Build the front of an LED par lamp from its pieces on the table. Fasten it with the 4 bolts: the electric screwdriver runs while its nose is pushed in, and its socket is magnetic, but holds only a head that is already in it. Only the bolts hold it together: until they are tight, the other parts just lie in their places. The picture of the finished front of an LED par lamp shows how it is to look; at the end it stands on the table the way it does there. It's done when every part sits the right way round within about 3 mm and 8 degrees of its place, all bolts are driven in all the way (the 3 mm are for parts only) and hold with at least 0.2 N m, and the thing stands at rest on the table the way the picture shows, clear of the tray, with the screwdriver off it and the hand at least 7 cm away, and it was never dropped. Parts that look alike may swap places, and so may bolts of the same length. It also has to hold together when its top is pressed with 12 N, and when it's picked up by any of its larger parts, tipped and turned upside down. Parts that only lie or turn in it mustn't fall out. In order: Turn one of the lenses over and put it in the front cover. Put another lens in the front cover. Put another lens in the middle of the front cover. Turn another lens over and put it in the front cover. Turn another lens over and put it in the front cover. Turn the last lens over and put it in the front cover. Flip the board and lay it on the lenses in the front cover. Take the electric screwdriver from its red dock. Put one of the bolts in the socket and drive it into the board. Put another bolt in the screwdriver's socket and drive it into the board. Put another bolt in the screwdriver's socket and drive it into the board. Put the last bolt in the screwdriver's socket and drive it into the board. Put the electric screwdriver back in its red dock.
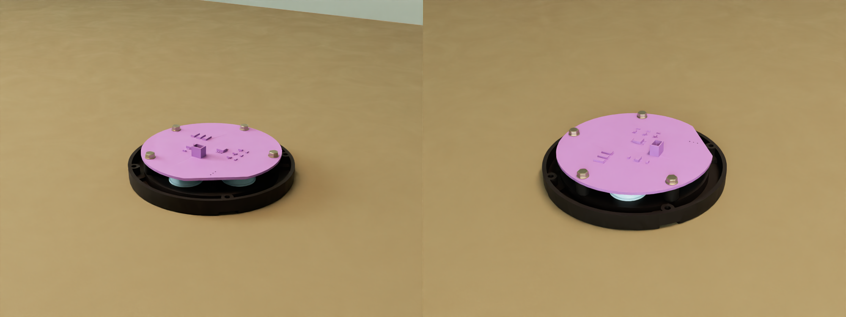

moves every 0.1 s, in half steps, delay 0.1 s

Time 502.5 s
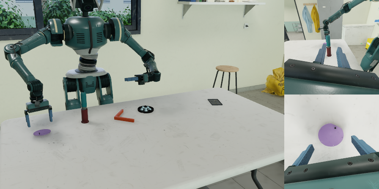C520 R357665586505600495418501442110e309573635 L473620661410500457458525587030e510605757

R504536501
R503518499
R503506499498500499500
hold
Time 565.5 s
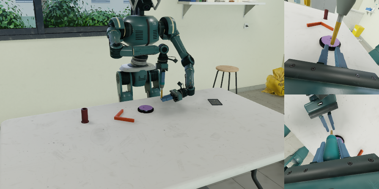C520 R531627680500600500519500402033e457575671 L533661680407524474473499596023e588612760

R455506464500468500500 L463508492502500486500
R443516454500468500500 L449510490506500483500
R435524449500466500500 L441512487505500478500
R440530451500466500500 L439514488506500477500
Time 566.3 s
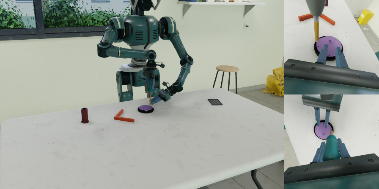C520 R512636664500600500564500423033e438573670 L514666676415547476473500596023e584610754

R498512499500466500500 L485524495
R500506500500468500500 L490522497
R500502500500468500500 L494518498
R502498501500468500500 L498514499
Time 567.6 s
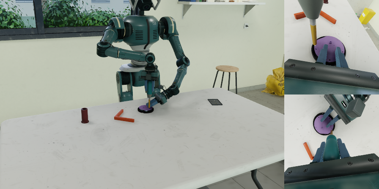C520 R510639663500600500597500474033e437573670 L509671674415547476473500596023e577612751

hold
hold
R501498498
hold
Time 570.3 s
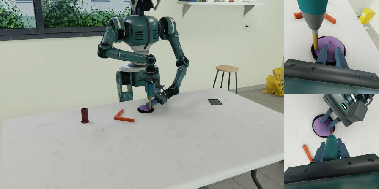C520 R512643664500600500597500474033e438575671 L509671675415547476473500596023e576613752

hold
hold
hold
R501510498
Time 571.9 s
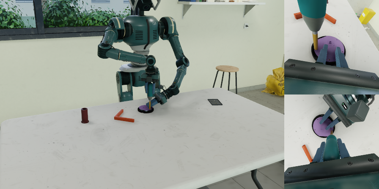C520 R512644664500600500597500474033e438575671 L509671675415547476473500596023e576613752

hold
hold
hold
hold
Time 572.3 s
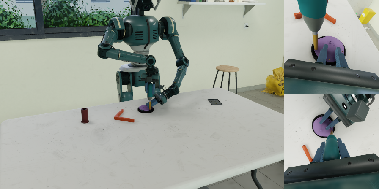C520 R512644664500600500597500474033e438575671 L509671675415547476473500596023e576613752

hold
R501510498
hold
hold
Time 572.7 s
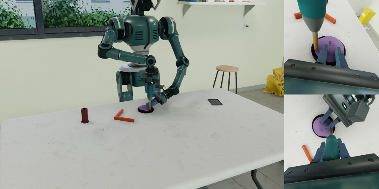C520 R512644664500600500597501474033e439575671 L509671675415547476473500596023e576613752

hold
hold
hold
R498510499
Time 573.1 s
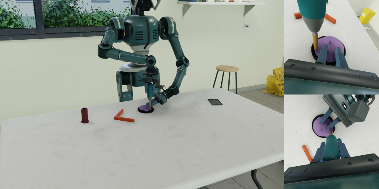C520 R512644664499600500597501474033e439575671 L509671675415547476473500596023e576613752

hold
hold
hold
hold
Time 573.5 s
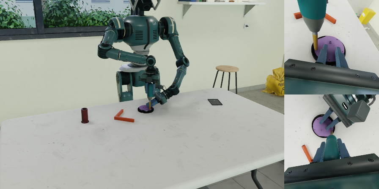C520 R512644664500600500597500475033e438575671 L509671675415547476473500596023e576613752

hold
hold
hold
Re498518506
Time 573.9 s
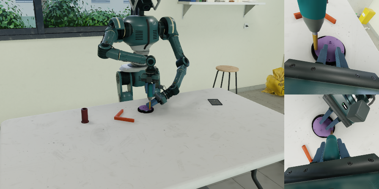C520 R512644664500600500597500474033e438575671 L509671675415547476473500596023e576613752

hold
hold
hold
hold
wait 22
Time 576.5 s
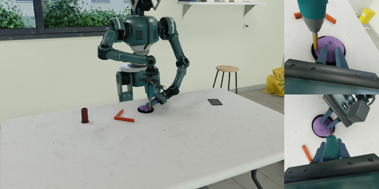C520 R512644664500600500597500474033e438577671 L509671675415547476473500596023e577613752

hold
R500506500
hold
R500502500
R498496499
R499488497
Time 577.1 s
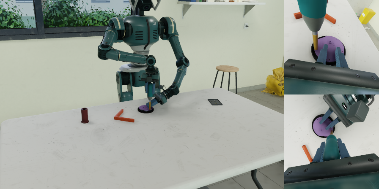C520 R512643664500600500597500474033e438577671 L509671675415547476473500596023e577613752

R501478498 L503514503
R501470498 L503506503
R500474500 L504498506
R500480500 L509484505
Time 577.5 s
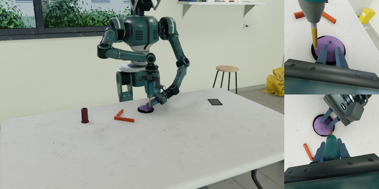C520 R511639664500600500597500474033e438575671 L509671675415548476473500596023e577613752

R500482500 L515468505
R500488500 L530466510499502496500
L548468516498504493500
L567478522496506488500
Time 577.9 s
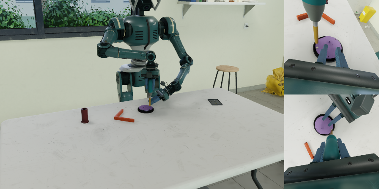C520 R511636664500600500597500474033e437574670 L514665677417550477474501596023e584611754

L584492527491510482500
L595500531489514475500
L603506534488518471486
L603508532488518471500
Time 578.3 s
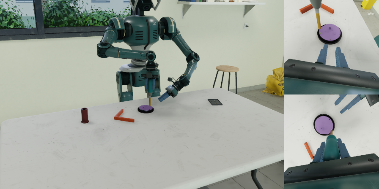C520 R511636664500600500597500474033e437574670 L533663683424561479483511598023e597605759

L601510531488518471500
L603508532487520468500
L606508530489520469500
L606508528491522470500
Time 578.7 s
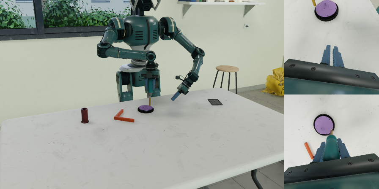C520 R511636664500600500597500474033e437574670 L555665689437575483500523597009e607598766

L607508533493522470500
L607508533495524471500
L607508533495524471500
L607506533495524471500
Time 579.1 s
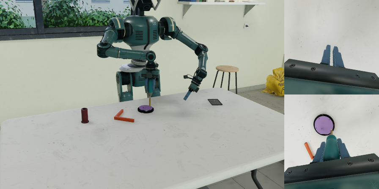C520 R511636664500600500597500474033e437574670 L579666696452587488522526594009e614591771

L606504535497524472500
L606506535499524472500
L605506532499524472500
L605506534500526473500
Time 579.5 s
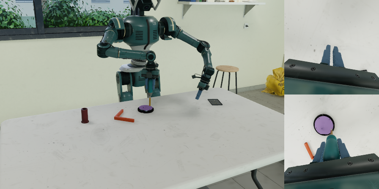C520 R511637664500600500597500474033e437574670 L602667703470595492544521587009e619586776

L608506535503528472500
L605506532503526472500
L599506532502524473500
L582510527503522478500
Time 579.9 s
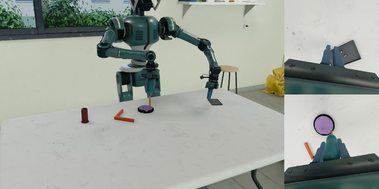C520 R511637664500600500597500474033e437574670 L625668710489599498564509577009e621582778

L565514519501516484500
L541516511501510490500
L519514506500504494500
L504508501
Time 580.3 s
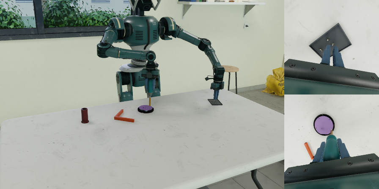C520 R511637664500600500597500474033e437574670 L637671713499600500572501569009e621581779

L502502501500500500500
hold
hold
L498500499
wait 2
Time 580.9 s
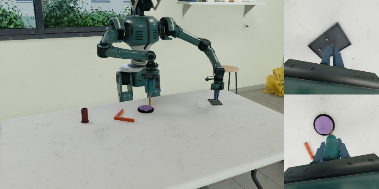C520 R511637664500600500597500474033e437574670 L637672714500600499572501569009e621582778

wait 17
L500504500
L501510498
L501518498
L501522498
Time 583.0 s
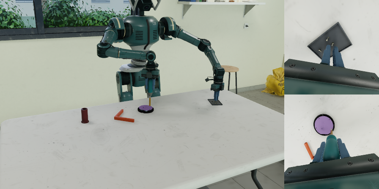C520 R511637664500600500597500474033e437574670 L637673713500600499572501569009e621582778

L502518501
L500512500500500500491
hold
hold
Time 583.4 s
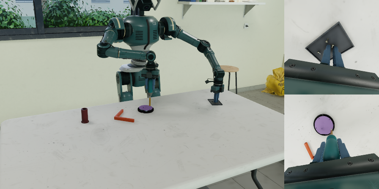C520 R511636664500600500597500474033e437574670 L638676713500600500572501569004e620584776

hold
hold
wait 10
L500498500
L500490500
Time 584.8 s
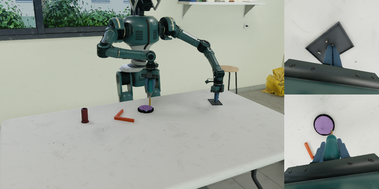C520 R511637664500600500597500474033e437574670 L638676713500600499572501569002e620584776

L494478498499498502500
L485470495498496506500
L461470489499490515500
L437474481499482523500
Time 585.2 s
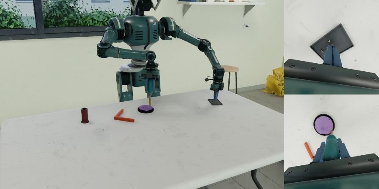C520 R511637664500600500597500474033e437574670 L635672712496600499570504571002e621582778

L414484474498476531500
L399492469496472537500
L394494465498470539500
L395492466498470539500
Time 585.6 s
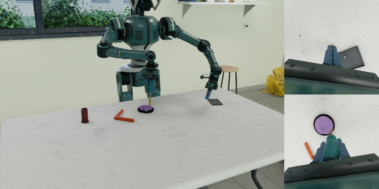C520 R511637664500600500597500474033e437574670 L616669707474596494553519583002e620584778

L393492467499470542500
L395492468503472541500
R505494504 L395494466505474542500
R512488508 L396492464507476542500
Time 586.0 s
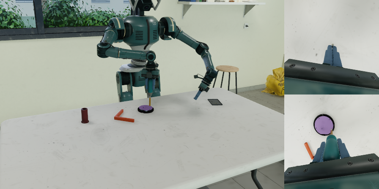C520 R512636664500600500597500474033e437574670 L593667700448584487526530592002e617589776

R524476516 L394492463509476543500
R536464524 L395492466509476543500
R551454531 L395490468511478544500
R562448537 L395486468513480544500
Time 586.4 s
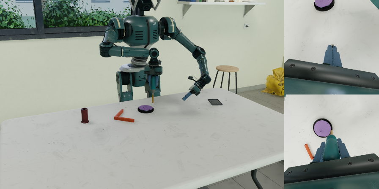C520 R518631668500600500597500474033e442573670 L570666692426565481499527596002e610597771

R558458536 L395486468515484543500
R546472532 L395488466517486545500
R532488525 L401492468515486543500
R519502519 L411494469515486538500
